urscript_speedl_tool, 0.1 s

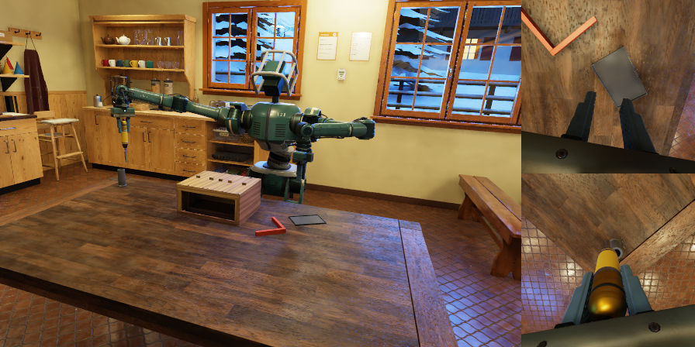R -713 289 1769, 0 100 0, -75 0 -66, 31. L 193 398 1394, 0 100 0, 48 0 88, 30. Base. Camera 1369, 1 27 96, 100 -5 0

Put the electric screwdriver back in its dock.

speedl(in_tool([0.000, 0.000, 0.000, 0.00, 0.00, 0.00]), a=5) # right
rq_move(254) # right
speedl(in_tool([0.000, 0.000, 0.000, 0.00, 0.00, 0.00]), a=5) # left
rq_move(185) # left
set_base([-0.004, -0.012, 0.00])
